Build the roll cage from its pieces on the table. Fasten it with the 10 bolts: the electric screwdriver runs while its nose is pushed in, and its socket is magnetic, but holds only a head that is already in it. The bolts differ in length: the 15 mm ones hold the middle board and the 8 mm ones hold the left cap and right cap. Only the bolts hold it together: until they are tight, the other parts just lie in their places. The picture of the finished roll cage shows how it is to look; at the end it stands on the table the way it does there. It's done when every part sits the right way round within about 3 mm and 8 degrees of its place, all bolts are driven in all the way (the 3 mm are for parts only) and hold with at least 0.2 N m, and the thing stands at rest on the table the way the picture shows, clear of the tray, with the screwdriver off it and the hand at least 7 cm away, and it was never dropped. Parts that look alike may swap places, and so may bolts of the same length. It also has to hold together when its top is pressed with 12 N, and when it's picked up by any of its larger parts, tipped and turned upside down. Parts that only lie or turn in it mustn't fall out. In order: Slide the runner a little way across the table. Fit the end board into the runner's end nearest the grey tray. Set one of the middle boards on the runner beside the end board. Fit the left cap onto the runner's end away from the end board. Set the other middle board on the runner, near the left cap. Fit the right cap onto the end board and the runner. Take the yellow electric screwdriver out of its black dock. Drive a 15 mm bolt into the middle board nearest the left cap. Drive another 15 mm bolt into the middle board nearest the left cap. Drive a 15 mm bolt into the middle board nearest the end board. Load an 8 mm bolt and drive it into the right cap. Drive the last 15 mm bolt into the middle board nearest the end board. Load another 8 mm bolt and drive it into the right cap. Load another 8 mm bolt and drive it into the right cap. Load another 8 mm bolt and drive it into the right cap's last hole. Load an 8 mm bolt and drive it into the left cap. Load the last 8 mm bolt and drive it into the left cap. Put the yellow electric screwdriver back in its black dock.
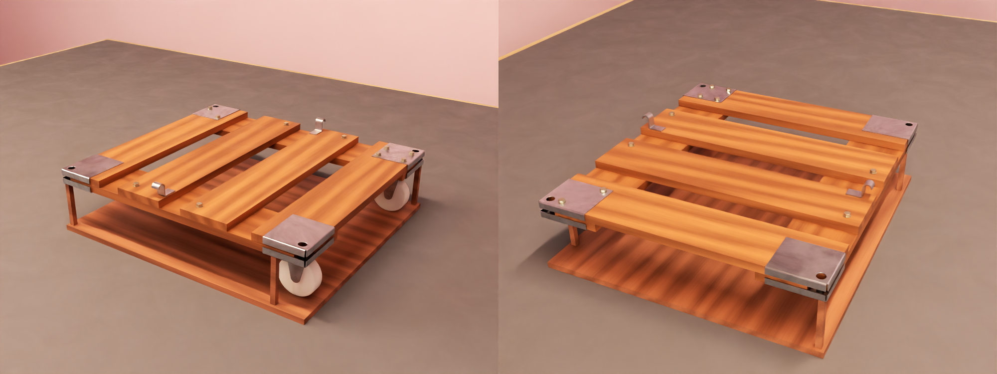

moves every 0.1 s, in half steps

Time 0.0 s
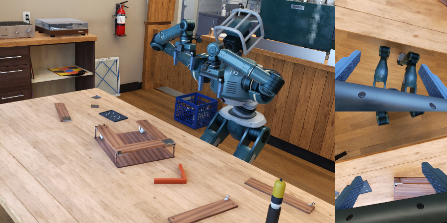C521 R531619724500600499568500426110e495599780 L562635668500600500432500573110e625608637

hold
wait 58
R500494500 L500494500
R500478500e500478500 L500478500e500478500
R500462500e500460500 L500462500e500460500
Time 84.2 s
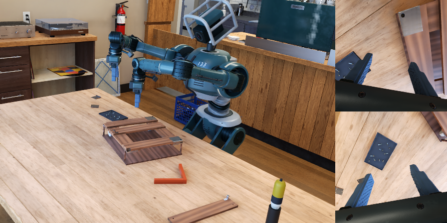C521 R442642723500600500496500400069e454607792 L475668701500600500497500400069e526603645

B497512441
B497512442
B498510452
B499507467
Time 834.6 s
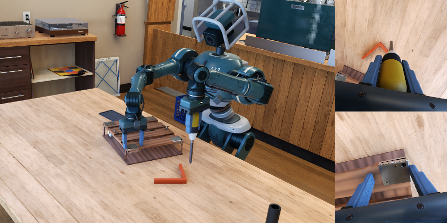C521 R479683608504600502413505451067e483622681 L535635553502600502430503429035e598603584

hold
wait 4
R505530503499498502489
hold
hold
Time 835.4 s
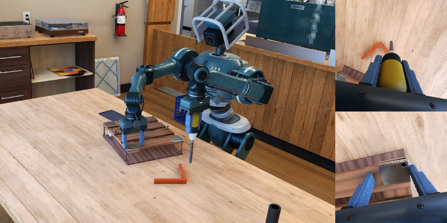C521 R479683608504600502413505451066e482622681 L535635553502600502430503429035e598603584

hold
hold
hold
hold
hold
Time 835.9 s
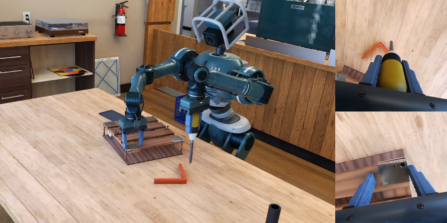C521 R478683608504600502413504451063e482622682 L535635553502600502430503429035e598603584

hold
hold
hold
hold
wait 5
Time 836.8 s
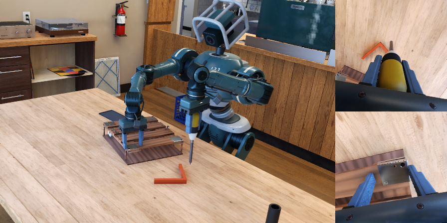C521 R478683608504600502413504451063e482622682 L535635553502600502430503429035e598603584

hold
hold
hold
hold
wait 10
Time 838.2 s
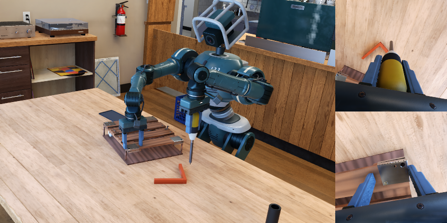C521 R478683608504600502413504451063e482622682 L535635553502600502430503429035e598603584

hold
hold
hold
hold
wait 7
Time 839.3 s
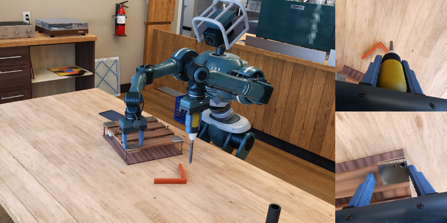C521 R478683608504600502413504451063e482622682 L535635553502600502430503429035e598603584

hold
hold
hold
hold
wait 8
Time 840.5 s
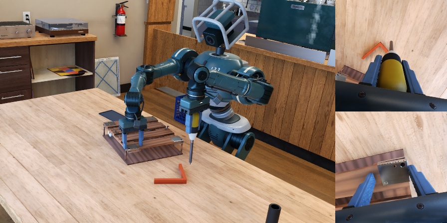C521 R478683608504600502413504451063e482622682 L535635553502600502430503429035e598603584

hold
hold
hold
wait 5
R507530502501498502500
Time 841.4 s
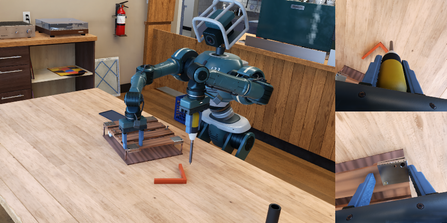C521 R478683608504600502413504451063e482622682 L535635553502600502430503429035e598603584

hold
hold
hold
hold
hold
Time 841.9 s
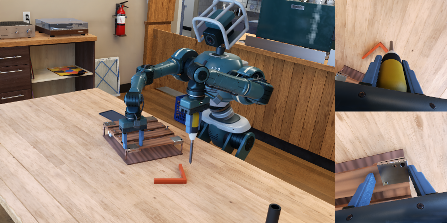C521 R478683608504600502413504451063e483622681 L535635553502600502430503429035e598603584

hold
hold
hold
hold
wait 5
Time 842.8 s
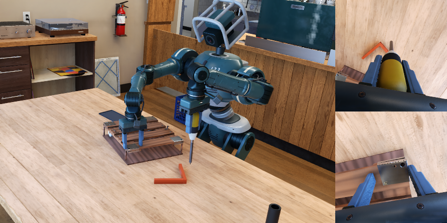C521 R478683608504600502413504451063e482622681 L535635553502600502430503429035e598603584

hold
hold
hold
hold
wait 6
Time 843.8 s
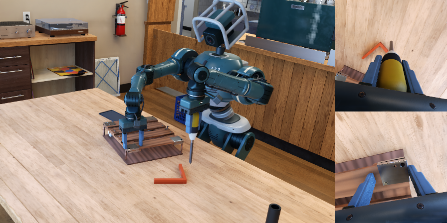C521 R478683608504600502413504451063e483622681 L535635553502600502430503429035e598603584

hold
hold
hold
hold
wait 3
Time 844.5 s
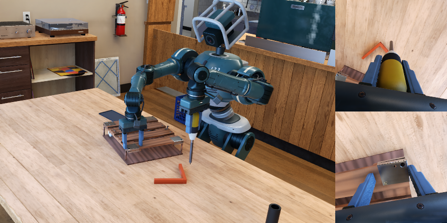C521 R478683608504600502413504451063e483622681 L535635553502600502430503429035e598603584

hold
hold
hold
hold
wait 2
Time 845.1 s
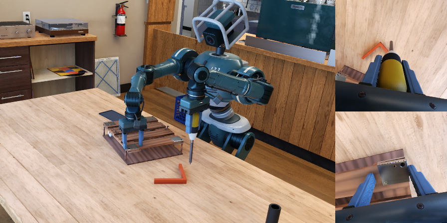C521 R478683608504600502413504451063e483622681 L535635553502600502430503429035e598603584

hold
hold
hold
R507530504501498502488
hold
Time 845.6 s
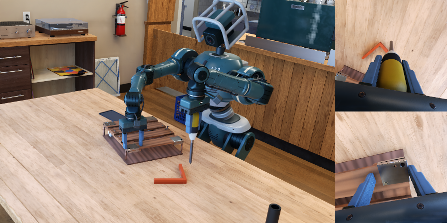C521 R478683608504600502413504451063e482622681 L535635553502600502430503429035e598603584

R507530504501496502500
R509532504501494502500
R509532504501494502500
R511532503501492502500
